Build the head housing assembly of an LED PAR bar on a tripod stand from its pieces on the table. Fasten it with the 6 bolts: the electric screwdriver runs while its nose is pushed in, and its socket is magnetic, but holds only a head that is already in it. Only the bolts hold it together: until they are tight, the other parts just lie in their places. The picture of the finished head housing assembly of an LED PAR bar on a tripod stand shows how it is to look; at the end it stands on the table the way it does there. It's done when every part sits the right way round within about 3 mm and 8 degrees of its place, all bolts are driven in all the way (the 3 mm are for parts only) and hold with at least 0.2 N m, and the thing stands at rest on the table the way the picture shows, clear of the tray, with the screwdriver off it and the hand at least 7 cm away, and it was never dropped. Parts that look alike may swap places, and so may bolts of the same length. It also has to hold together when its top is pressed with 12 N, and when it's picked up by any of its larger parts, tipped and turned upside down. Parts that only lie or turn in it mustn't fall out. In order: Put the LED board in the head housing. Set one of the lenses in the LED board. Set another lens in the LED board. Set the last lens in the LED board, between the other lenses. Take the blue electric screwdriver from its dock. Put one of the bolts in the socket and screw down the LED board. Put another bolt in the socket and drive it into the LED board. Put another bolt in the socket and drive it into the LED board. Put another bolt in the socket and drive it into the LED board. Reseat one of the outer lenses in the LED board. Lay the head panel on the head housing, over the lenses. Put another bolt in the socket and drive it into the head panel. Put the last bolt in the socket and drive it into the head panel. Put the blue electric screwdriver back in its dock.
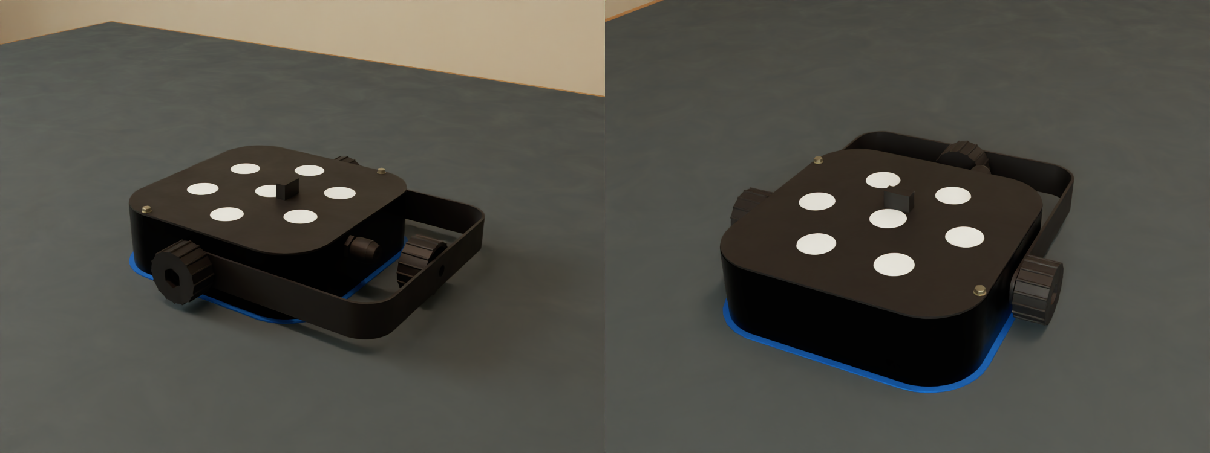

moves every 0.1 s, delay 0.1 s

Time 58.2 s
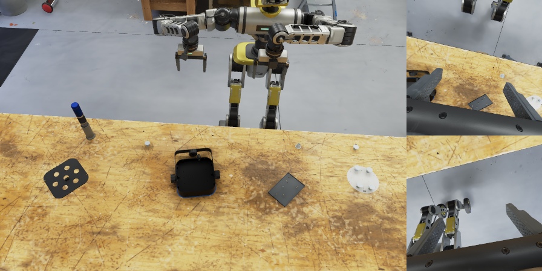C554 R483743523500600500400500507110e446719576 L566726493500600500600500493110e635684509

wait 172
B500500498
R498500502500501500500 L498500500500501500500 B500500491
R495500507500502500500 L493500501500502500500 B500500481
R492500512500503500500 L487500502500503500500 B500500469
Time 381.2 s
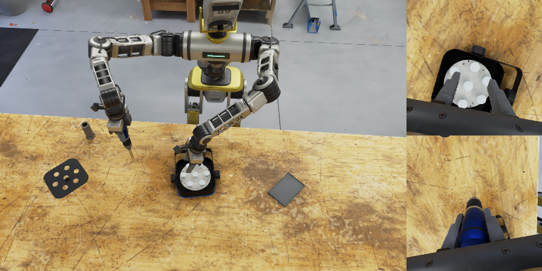C554 R420742426500600500507500600034e395690494 L480780415470595494482500598037e556701451

L499501501497509498500
L499501502496513498500
L499501502496516498500
L499502502496518498500
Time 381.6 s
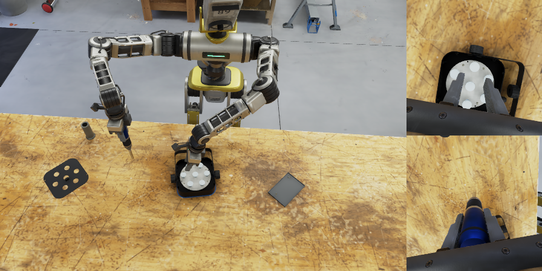C554 R420742426500600500507500600034e395690494 L480780415471596495497505600036e555702451

L498502502495518498500
L499502502495517497500
L499503502495517497500
L499503502495517498500
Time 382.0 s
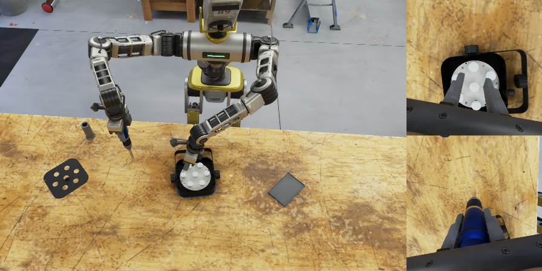C554 R420742426500600500507500600034e395690494 L479781416474596495527512596036e554704451

L499503502496518498500
L499504501496518497500
L498504501495517497500
L498504501495517498500
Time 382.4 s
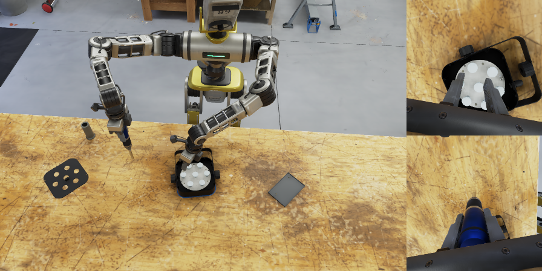C554 R420742426500600500507500600034e395690494 L478783417476597495551517584036e552706451

L499504501496517498500
L499504501496517497500
L499504500495517497500
L499504500495517498500
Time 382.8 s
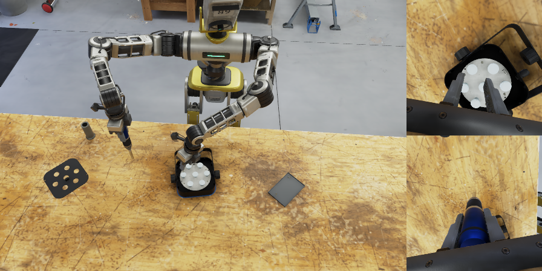C554 R420742426500600500507500600034e395690494 L478784417478598495570519569036e551707451

L499505500495517498500
L499505500495517498500
L499504500496517497500
L499504499496518497500
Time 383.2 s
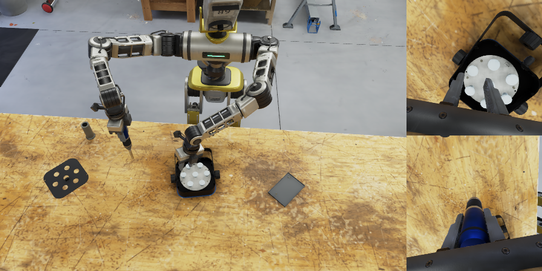C554 R420742426500600500507500600034e395690494 L477787417480598493586521547036e550709451

L499504499495518498500
L499504500495517498500
L500504500495517497500e496499501
L500504499495517497500
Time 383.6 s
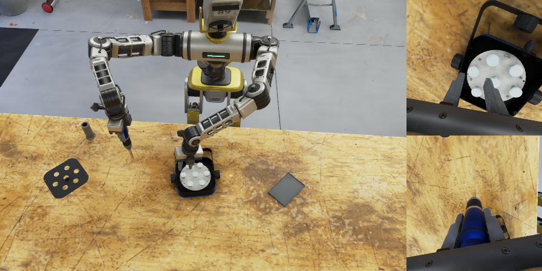C554 R420742426500600500507500600034e395690494 L477788417482598492596520522036e549710451

L499503499495517498500
L499504500496517498500
L499503500496517497500
L500503500495517497500
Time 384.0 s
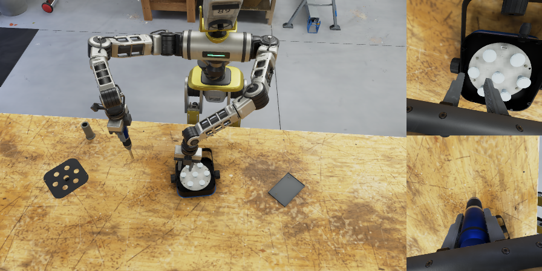C554 R420742426500600500507500600034e395690494 L477790416483598489598517495036e547711452

L500503500495517498500
L500503499495518498500
L499503499496518498500
L499503499496517497500
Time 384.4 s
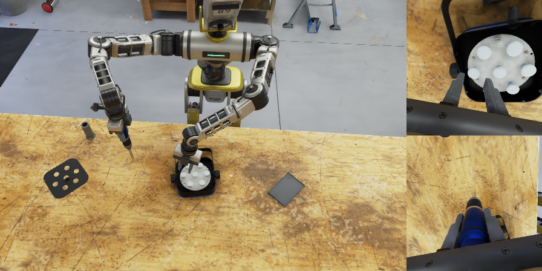C554 R420742426500600500507500600034e395690494 L476792416483598487593511464036e547712452

L500502499495517497500
L500502500495517498500
L500502500495517498500
L500504500496516497500
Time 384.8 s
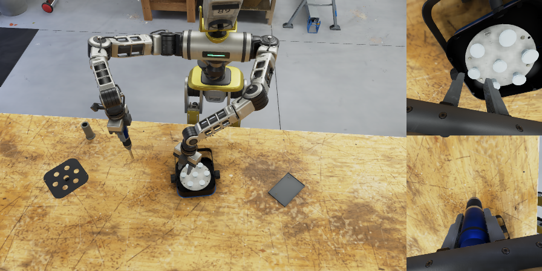C554 R420742426500600500507500600034e395690494 L476793416483597484581504441036e547712452

L499506499496514498500
L498509498497509499500
L498510499
L499507499
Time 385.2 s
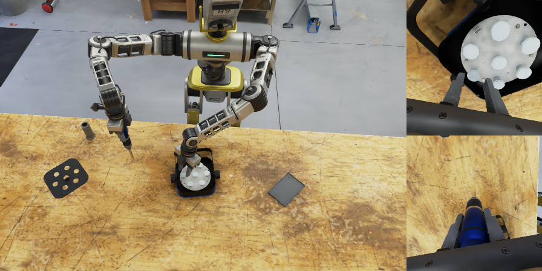C554 R420742426500600500507500600034e395690494 L476796415483597482572500430036e547714452

hold
hold
hold
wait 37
L499503500500500500497
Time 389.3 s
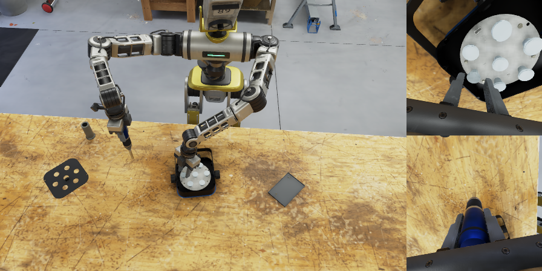C554 R420742426500600500507500600034e395690494 L476797415483597482572500431036e546716452

L498510499
L497514498
L498511498
L499506499
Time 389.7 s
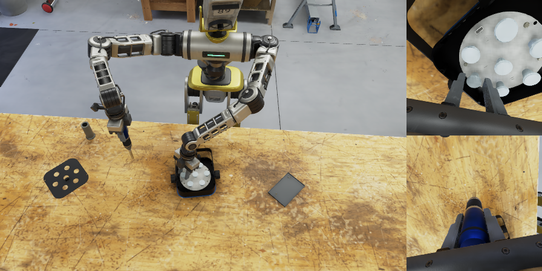C554 R420742426500600500507500600034e395690494 L475802414483597483572500431033e544719453

hold
hold
L500500500500500500467
hold
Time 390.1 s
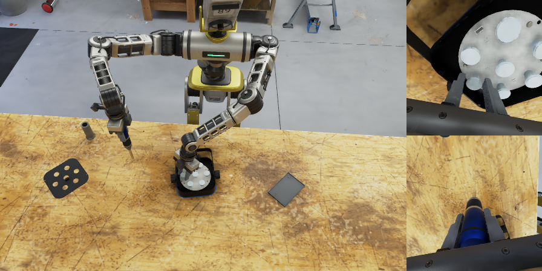C554 R420742426500600500507500600034e395690494 L475802414483597482572500431025e543720453

hold
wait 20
L500499501
L500498501
L500498499503500501500
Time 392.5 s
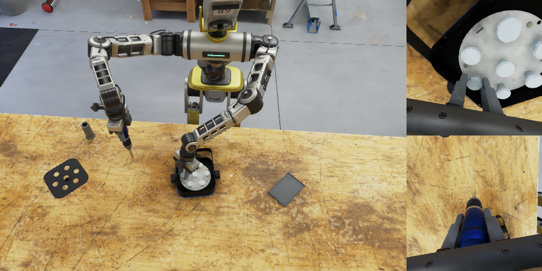C554 R420742426500600500507500600034e395690494 L475802414483597482572500431025e543720453

L501499499507500503500
L501501499506500503500
hold
hold
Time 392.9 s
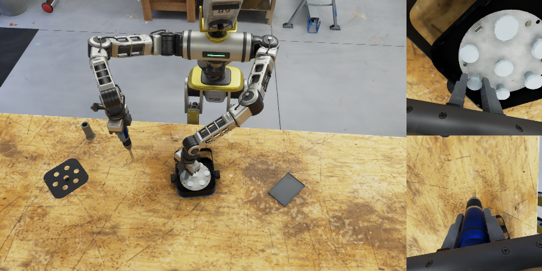C554 R420742426500600500507500600034e395690494 L475802414480597489572507431025e544722453

L499501501
hold
L500502500
hold
hold
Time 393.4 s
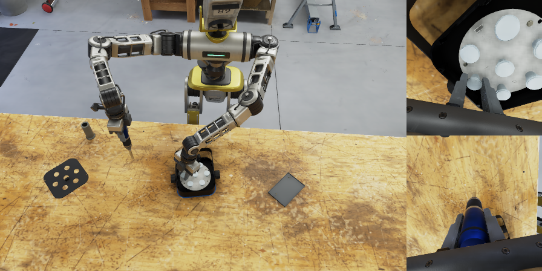C554 R420742426500600500507500600034e395690494 L475802414480597489572507431025e544722453

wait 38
L501501500
hold
L502501501
hold
L501502499
hold
